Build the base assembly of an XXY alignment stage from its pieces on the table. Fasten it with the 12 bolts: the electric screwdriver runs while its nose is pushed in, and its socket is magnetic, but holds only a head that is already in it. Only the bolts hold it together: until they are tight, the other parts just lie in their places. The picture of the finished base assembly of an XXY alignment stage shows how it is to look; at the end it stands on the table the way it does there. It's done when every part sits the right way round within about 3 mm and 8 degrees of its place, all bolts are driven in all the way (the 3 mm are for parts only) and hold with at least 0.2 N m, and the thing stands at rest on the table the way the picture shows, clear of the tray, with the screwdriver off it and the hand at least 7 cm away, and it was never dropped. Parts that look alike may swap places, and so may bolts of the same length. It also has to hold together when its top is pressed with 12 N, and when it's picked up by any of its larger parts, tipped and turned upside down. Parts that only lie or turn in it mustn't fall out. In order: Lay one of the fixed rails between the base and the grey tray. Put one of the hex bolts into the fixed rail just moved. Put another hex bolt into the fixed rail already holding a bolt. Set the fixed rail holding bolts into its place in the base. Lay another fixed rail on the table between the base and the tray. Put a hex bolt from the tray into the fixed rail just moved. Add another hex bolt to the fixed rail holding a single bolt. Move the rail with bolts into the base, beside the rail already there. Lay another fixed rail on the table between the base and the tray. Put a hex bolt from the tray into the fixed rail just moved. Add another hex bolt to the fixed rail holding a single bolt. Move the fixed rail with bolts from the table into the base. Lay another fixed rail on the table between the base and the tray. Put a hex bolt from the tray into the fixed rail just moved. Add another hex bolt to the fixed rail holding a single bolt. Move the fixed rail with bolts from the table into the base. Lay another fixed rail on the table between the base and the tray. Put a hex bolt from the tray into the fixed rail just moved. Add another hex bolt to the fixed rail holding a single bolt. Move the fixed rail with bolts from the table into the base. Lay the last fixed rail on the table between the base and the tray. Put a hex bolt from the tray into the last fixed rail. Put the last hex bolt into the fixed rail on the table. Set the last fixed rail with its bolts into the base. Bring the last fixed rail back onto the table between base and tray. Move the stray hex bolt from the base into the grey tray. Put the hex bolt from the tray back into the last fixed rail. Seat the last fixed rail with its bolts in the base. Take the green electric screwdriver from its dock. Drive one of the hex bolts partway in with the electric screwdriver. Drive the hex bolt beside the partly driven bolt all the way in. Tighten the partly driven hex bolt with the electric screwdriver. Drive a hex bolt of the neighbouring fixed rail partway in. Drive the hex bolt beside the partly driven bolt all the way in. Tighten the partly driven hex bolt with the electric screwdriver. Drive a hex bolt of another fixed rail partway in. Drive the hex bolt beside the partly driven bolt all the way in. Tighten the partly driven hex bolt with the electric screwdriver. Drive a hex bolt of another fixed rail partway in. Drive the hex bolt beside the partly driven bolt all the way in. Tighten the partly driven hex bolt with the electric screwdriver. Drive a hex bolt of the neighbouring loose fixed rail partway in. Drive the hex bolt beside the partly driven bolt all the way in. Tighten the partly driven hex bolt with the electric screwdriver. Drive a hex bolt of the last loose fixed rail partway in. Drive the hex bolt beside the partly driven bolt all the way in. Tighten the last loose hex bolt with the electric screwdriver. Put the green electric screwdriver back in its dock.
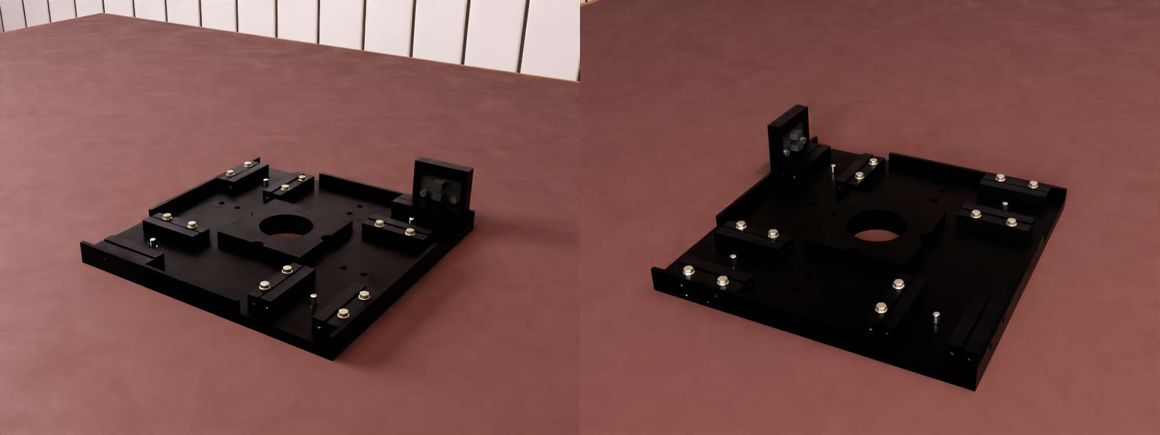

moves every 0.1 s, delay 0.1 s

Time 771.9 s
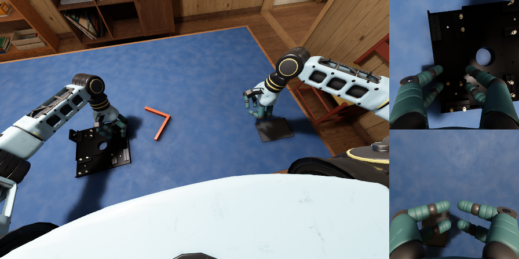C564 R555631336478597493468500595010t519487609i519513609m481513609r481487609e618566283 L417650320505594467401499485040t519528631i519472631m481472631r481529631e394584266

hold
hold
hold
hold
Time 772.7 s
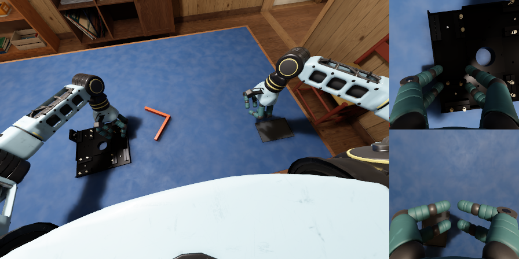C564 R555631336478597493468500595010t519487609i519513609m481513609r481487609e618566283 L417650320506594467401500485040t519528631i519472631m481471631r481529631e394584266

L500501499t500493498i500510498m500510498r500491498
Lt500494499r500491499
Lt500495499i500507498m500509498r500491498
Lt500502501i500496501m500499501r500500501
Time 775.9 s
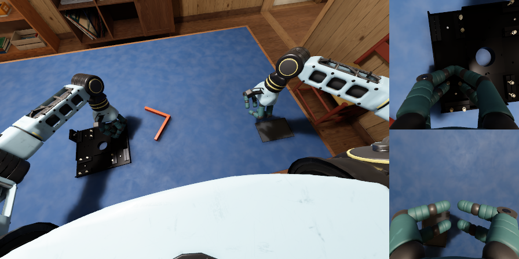C564 R555631336478597493468500595010t519487609i519513609m481513609r481487609e618566283 L417649320506594467401500485000t519504629i519497630m481484629r481517629e394584266

hold
hold
hold
hold
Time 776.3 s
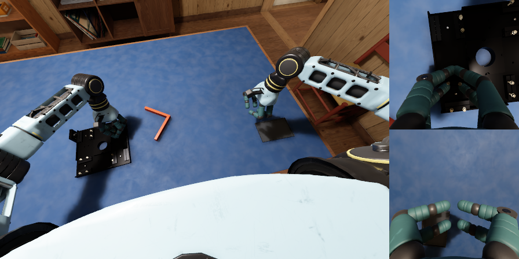C564 R555631336478597493468500595010t519487609i519513609m481513609r481487609e618566283 L417650320506594467401501485000t519504629i519496630m481485629r481516628e394584266

Lt500488494
hold
Lt500488494i500520488
Lr500486495
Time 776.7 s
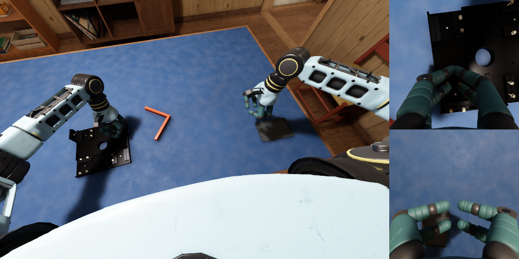C564 R555631336478597493468500595010t519487609i519513609m481513609r481487609e618566283 L417650320506594467401501485000t519503629i519496630m481488628r481515628e394584266

Lt500488494
hold
hold
Lt500488494i500521488m500513495
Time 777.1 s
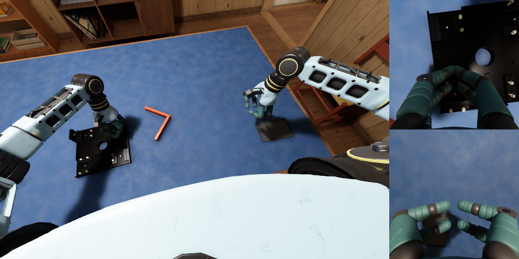C564 R555631336478597493468500595010t519487609i519513609m481513609r481487609e618566283 L417650320506594467401500485000t519503629i519496630m481489628r481514628e394584266

hold
Lm500512495
hold
Lt500487494i500522487r500486495
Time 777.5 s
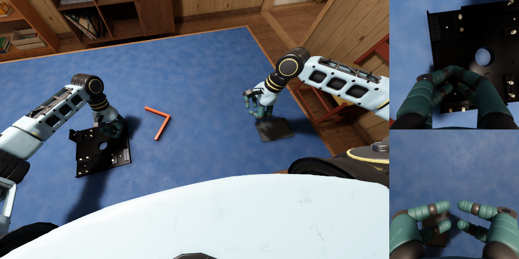C564 R555631336478597493468500595010t519487609i519513609m481513609r481487609e618566283 L417650320506594467401500484000t519503629i519496631m481491628r481514628e394584266

Lt500488494m500510495
Lt500488494i500523487m500510495
hold
hold
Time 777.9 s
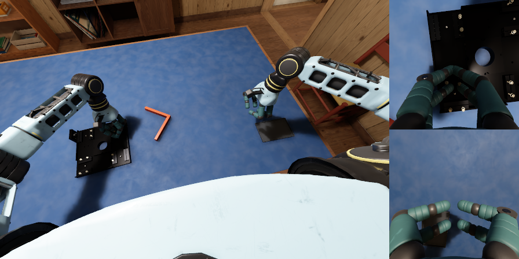C564 R555631336478597493468500595010t519487609i519513609m481513609r481487609e618565283 L417650320506594467401500484000t519501629i519495631m481492627r481513628e394584266

hold
Li500524486
Lt500489495r500487495
Lt500490495i500525485r500487495
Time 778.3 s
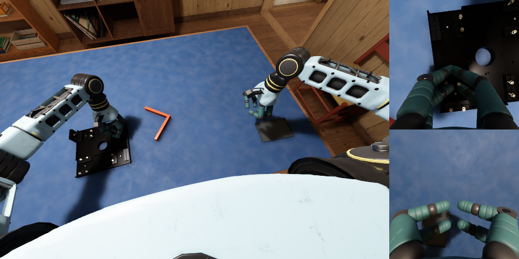C564 R555631336478597493468500595010t519487609i519513609m481513609r481487609e618566283 L417650320506594467401501484000t519500628i519494632m481493627r481512628e394584266

Li500525485
Lt500490495i500526485
Li500527484
Lt500490495
